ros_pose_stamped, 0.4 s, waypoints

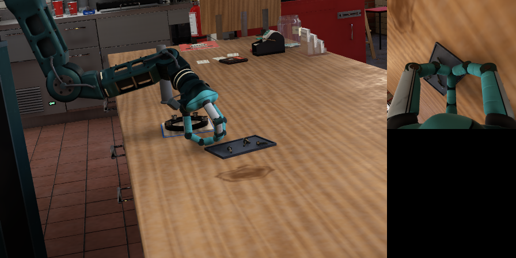R 537 52 783, 40 -16 -90, -63 67 -40, 6, tips 0 -11 136, 10 6 136, -10 6 136. Base. Camera 995 -1219 1194, -36 89 -27, 93 35 -11
pose: {position: {x: 0.5365, y: 0.0525, z: 0.7825}, orientation: {x: -0.378, y: 0.899, z: -0.156, w: 0.156}}
gripper: {position: 0.0058}
thumb: {thumb_x: 0.0000, thumb_y: -0.0112, thumb_z: 0.1360}
index: {index_x: 0.0096, index_y: 0.0055, index_z: 0.1360}
middle: {middle_x: -0.0098, middle_y: 0.0057, middle_z: 0.1358}
base: {forward: 0.0000, left: 0.0000, turn_left: 0.000}

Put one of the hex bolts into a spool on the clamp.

pose: {position: {x: 0.5324, y: 0.0522, z: 0.7824}, orientation: {x: -0.526, y: 0.780, z: -0.277, w: 0.193}}
gripper: {position: 0.0000}
thumb: {thumb_x: 0.0000, thumb_y: -0.0089, thumb_z: 0.1343}
index: {index_x: 0.0081, index_y: 0.0029, index_z: 0.1344}
middle: {middle_x: -0.0079, middle_y: 0.0037, middle_z: 0.1339}
